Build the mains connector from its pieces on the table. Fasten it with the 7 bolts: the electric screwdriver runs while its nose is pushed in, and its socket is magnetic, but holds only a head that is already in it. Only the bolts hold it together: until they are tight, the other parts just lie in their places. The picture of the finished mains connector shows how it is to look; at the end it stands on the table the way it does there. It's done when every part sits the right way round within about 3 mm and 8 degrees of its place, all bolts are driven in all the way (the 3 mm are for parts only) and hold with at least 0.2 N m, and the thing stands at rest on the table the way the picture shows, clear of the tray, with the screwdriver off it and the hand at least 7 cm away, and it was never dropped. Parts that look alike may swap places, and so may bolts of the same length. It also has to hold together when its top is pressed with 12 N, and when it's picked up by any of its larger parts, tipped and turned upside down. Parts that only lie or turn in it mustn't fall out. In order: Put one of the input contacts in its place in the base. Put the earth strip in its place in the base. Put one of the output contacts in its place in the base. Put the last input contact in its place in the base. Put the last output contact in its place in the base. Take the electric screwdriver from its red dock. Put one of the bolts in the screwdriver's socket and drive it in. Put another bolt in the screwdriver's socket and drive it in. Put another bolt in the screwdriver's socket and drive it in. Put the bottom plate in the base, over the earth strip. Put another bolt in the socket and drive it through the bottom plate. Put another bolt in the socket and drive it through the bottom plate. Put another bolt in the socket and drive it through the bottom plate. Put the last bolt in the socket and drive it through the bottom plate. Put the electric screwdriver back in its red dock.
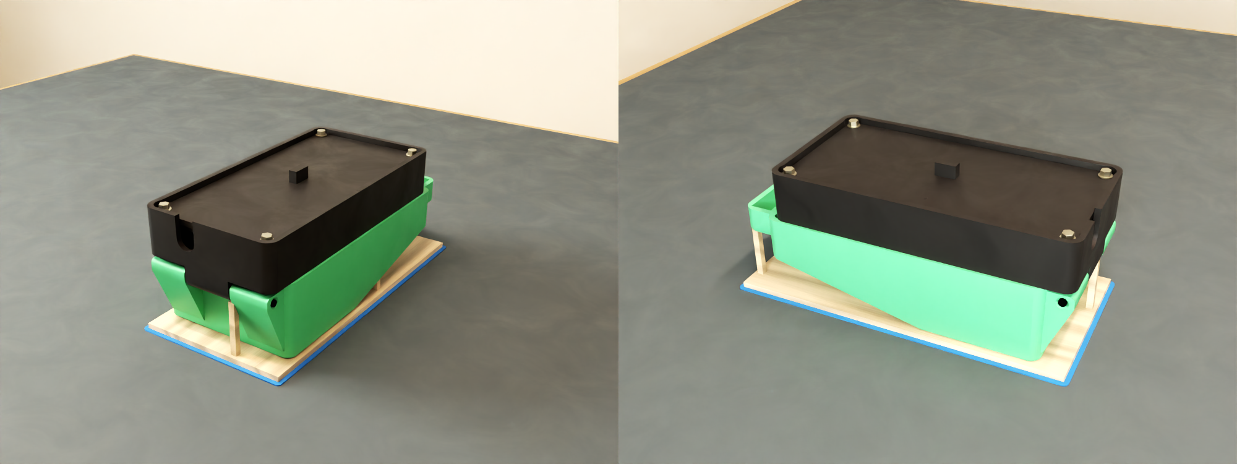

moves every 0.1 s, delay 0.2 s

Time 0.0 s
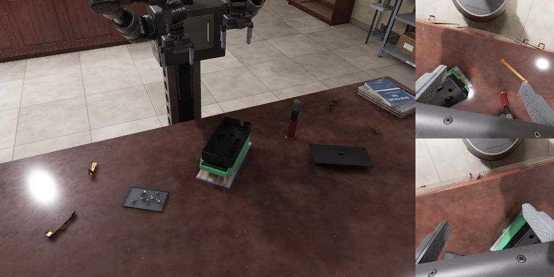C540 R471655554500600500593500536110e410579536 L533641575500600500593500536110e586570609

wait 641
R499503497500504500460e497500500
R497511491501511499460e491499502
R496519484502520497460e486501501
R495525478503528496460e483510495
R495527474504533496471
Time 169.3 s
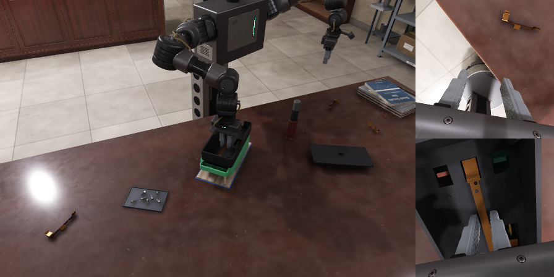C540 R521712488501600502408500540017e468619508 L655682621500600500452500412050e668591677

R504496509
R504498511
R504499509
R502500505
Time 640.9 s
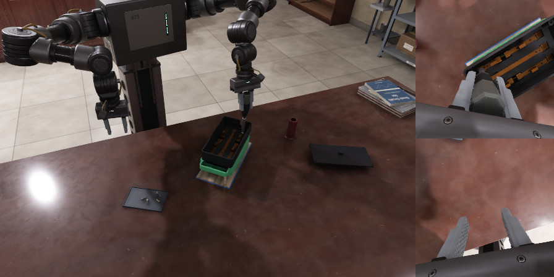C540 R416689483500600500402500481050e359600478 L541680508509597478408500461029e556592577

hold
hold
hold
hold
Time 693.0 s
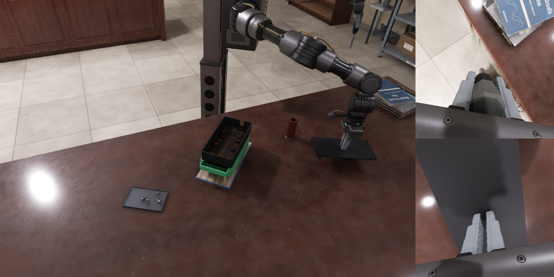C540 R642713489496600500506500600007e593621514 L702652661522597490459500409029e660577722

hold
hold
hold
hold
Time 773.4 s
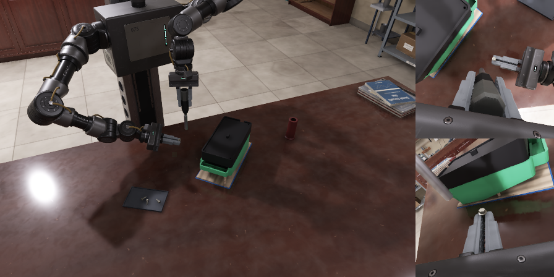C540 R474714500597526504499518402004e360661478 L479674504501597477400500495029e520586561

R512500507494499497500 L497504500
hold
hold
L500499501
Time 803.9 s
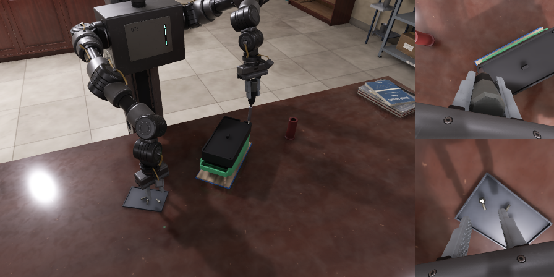C540 R454724435501600501423501436042e417634482 L548668512510597478411499455029e553588586

L500502500
L500502501
L500502501
L500499500
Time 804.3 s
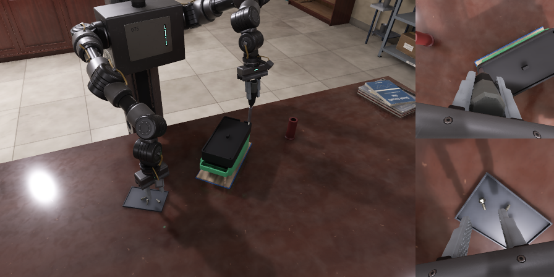C540 R454724435501600501423501436042e417634482 L548669512510597478411499455029e553589586

L500499500
hold
hold
hold
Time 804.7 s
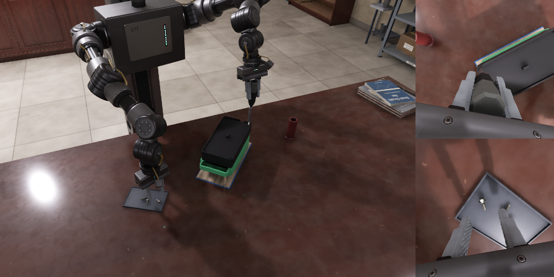C540 R454724435501600501423501436042e417634482 L548669512510597478411499455029e553589586

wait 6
L500500501
L500501501
hold
L500502501501500500500
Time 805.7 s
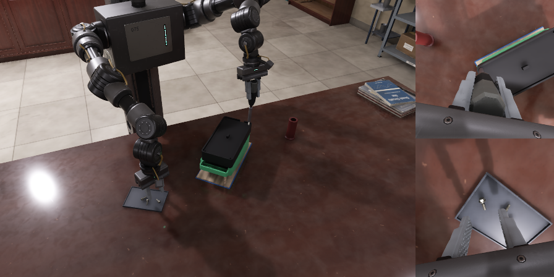C540 R454724435501600501423501436042e417634482 L548669512510597478411499455029e553589586

hold
L500502502
hold
hold
L500501503
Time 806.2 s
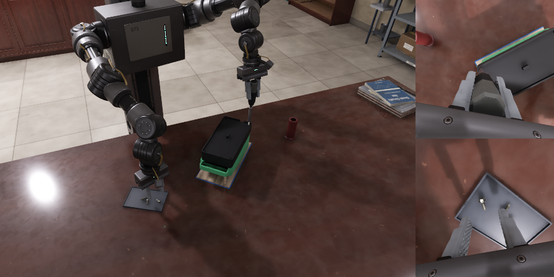C540 R454724435501600501423501436042e417634482 L548669513510597478411499455029e553589587

hold
hold
hold
L500499499
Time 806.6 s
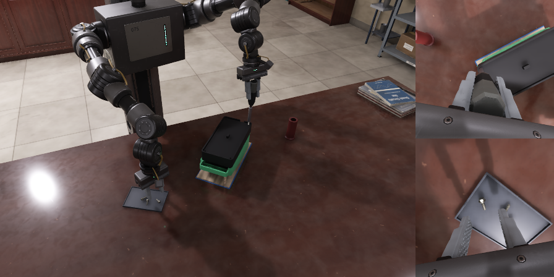C540 R454724435501600501423501436042e417634482 L548670513510597478411499455029e554589587

L500499498
hold
hold
hold
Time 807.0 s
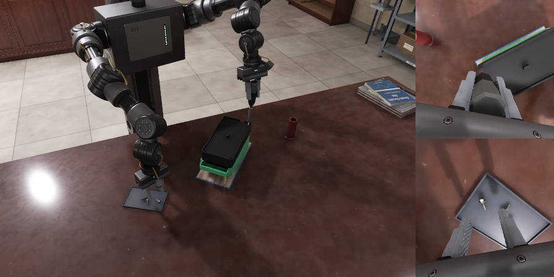C540 R454724435501600501423501436042e417634482 L548670512510597479411499455029e553589586

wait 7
L499500500
L499502500
L499503500
L499503500
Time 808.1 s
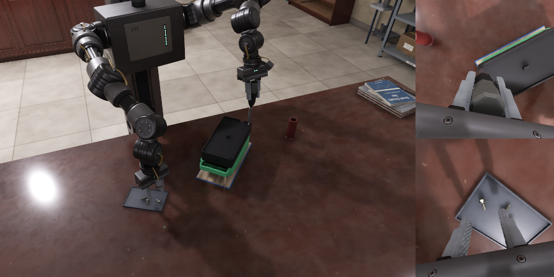C540 R454724435501600501423501436042e417634482 L548670512510597479411499455029e553589586

L499502500
L500502500
L500502501
L500499500
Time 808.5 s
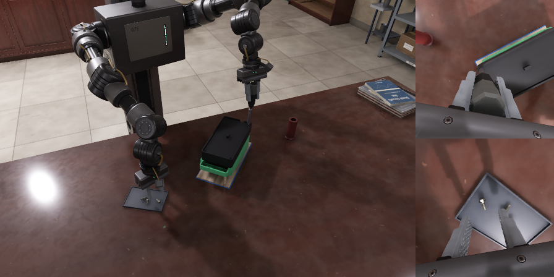C540 R454724435501600501423501436042e417634482 L548671512510597479411500455029e553590585

hold
L500499500
hold
hold
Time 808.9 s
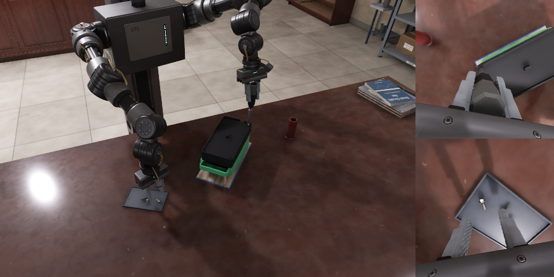C540 R454724435501600501423501436042e417634482 L548672512510597479411499455029e553590585

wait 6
L500500501
L500504501
L500508501
L500510500
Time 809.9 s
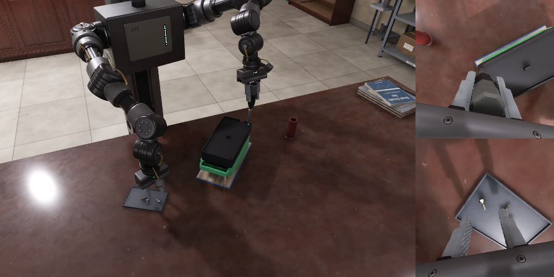C540 R454724435501600501423501436042e417634482 L548672512510597479411499455029e554590586

hold
hold
L500506500500500500500
hold
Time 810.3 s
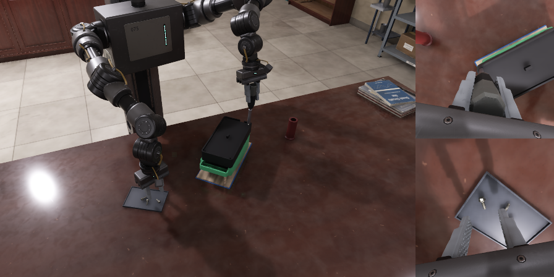C540 R454724435501600500423501436042e417634482 L547673512510597479411500455029e554591585

hold
L501506500
hold
hold
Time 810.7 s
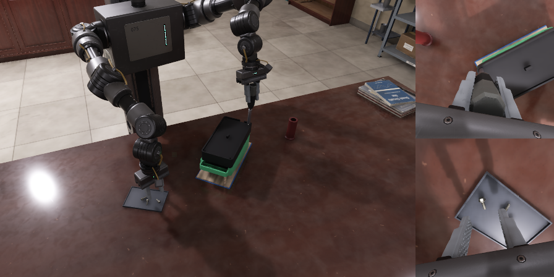C540 R454724435501600500423501436042e417634482 L547673512511597479411500454029e554591585

L501506500
hold
hold
L500506500
